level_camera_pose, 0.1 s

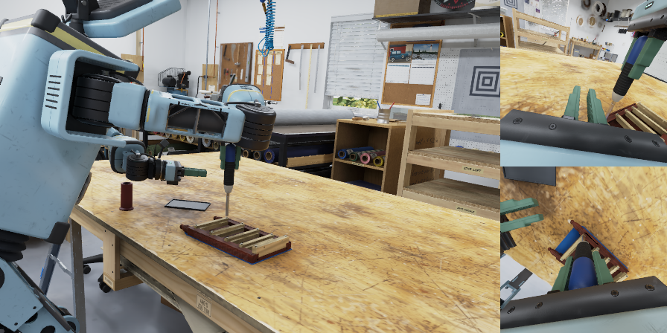R -47 247 1274, 0 100 0, 98 0 22, 32. L -137 293 1351, 97 7 22, 22 -2 -98, 14. Base. Camera 447, 1 19 98, 100 -6 0
R488562569500600500598500522032 L466573588597507522522498402014 B500500500

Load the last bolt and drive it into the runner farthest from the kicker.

R488562568500600500598500522000
